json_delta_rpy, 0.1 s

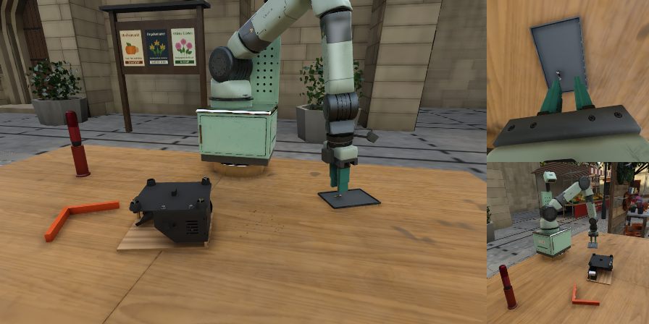R 206 343 52, -5 11 -99, 91 42 0, 26. Camera 934 229 353, -92 -21 -32, -22 97 0

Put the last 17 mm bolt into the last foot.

{"arm": {"position": {"x": -5.7, "y": 4.0, "z": -3.3}, "rotation": {"roll": -0.8, "pitch": -1.0, "yaw": -0.4}}}
